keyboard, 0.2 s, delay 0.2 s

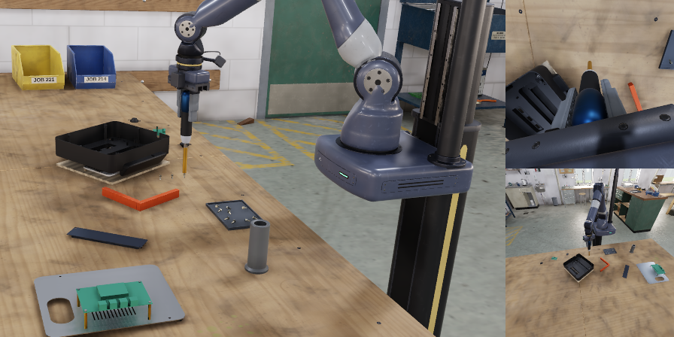R -131 491 1762, 0 100 0, 69 0 -72, 34. Base. Camera 664, 3 33 94, 100 -8 0

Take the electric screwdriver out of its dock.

> d1 f1 x34
